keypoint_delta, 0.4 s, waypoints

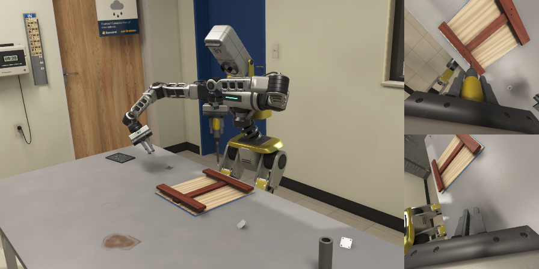R -292 662 1988, 53 69 -48, -85 43 -32, 11. L 40 519 1789, 0 100 -1, -97 0 25, 34. Base. Camera 1529, -1 29 96, 100 5 0

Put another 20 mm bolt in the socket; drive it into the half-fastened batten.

R456499556469537523464535539 L538529508509499491492499508 B499500500
